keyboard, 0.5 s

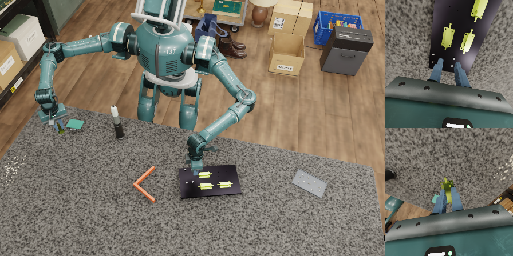R -582 1189 924, 0 100 0, -85 0 -53, 13. L 53 1258 749, 1 100 0, 10 0 -100, 28. Base. Camera 1359, 3 79 62, 100 -3 0

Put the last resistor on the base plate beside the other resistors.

R> d112 r8 s17 x13
